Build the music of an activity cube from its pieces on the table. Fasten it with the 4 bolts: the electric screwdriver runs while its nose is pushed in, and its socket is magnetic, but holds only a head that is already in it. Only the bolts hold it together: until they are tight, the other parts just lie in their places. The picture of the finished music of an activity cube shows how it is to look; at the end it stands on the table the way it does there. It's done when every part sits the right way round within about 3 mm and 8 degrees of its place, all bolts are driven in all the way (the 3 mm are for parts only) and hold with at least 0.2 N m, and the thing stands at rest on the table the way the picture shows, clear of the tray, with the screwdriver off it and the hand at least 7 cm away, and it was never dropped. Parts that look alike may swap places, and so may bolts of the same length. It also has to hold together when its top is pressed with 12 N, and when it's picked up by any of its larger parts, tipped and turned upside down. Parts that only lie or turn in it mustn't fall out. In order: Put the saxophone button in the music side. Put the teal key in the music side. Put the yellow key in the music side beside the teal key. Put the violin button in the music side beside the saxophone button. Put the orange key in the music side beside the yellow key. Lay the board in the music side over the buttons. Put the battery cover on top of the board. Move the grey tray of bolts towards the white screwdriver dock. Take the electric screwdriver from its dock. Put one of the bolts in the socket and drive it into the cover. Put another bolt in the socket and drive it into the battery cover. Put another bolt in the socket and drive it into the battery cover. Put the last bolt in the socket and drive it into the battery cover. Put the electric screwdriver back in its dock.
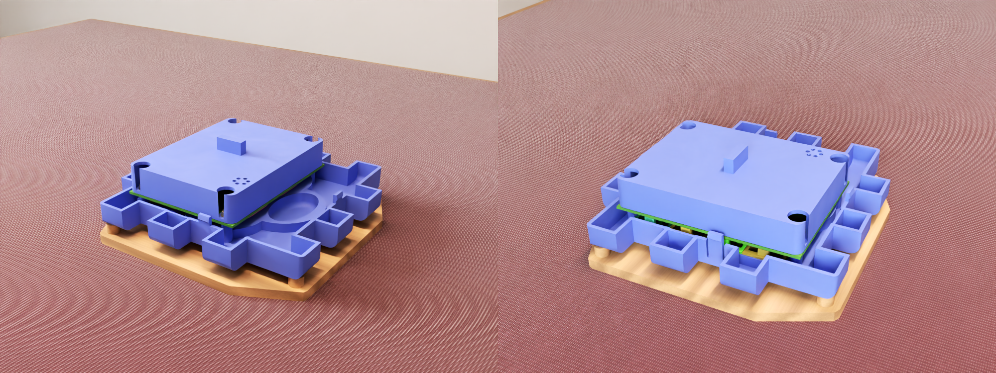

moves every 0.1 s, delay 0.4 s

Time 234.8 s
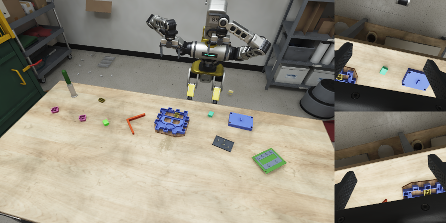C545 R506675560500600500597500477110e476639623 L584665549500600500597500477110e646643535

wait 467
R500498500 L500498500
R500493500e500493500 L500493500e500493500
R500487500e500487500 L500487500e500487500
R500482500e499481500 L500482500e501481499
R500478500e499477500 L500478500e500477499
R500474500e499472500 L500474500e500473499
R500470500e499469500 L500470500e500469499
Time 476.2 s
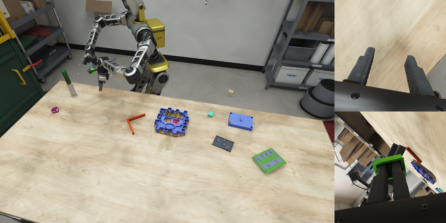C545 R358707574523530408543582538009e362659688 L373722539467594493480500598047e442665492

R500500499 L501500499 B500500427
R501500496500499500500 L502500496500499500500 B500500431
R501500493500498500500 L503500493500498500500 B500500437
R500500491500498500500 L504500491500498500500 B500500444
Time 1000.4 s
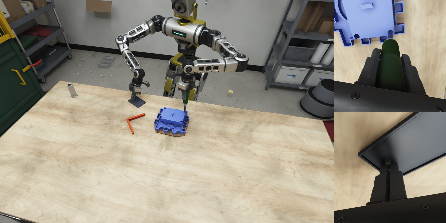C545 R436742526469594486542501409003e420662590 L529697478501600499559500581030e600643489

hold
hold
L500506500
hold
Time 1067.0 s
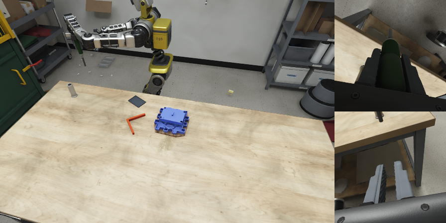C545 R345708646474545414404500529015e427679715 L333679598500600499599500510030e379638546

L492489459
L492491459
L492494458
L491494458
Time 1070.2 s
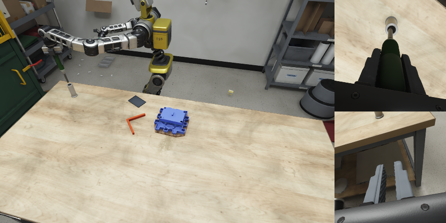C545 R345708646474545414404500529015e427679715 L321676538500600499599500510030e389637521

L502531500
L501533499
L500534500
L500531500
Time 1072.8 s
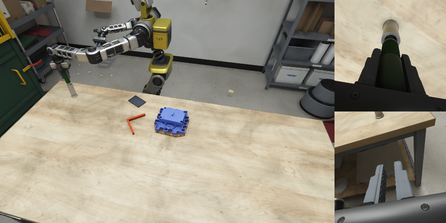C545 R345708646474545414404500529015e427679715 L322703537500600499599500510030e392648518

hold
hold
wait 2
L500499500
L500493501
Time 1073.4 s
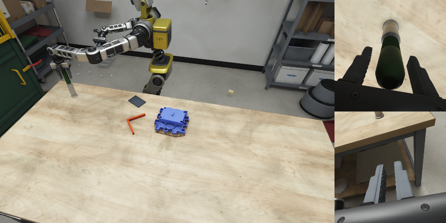C545 R345708646474545414404500529015e427679715 L322703537500600499599500510055e392648518

L500486501
L500477500
L500469499
L500465499
L500465499
L500466499
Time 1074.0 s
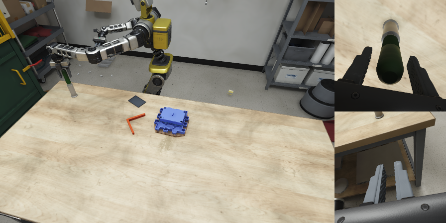C545 R345708646474545414404500529015e427679715 L322699538500600499599500510055e392646518

L500469499
L500477499
L500486500
hold
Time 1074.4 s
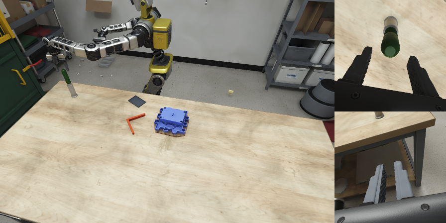C545 R345708646474545414404500529015e427679715 L322684537500600499599500510055e391640519

L500499500
hold
hold
hold
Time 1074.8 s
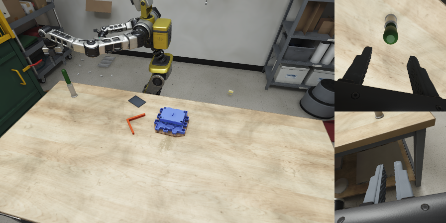C545 R345708646474545414404500529015e427679715 L322675537500600499599500510055e391637520

hold
hold
hold
hold
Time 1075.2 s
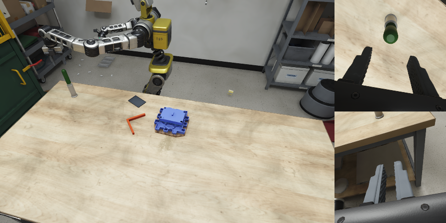C545 R345708646474545414404500529015e427679715 L322675537500600499599500510055e390637520

hold
hold
hold
hold
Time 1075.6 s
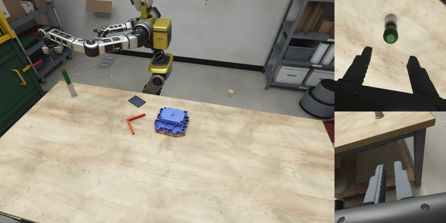C545 R345708646474545414404500529015e427679715 L322675537500600499599500510055e390637520

done
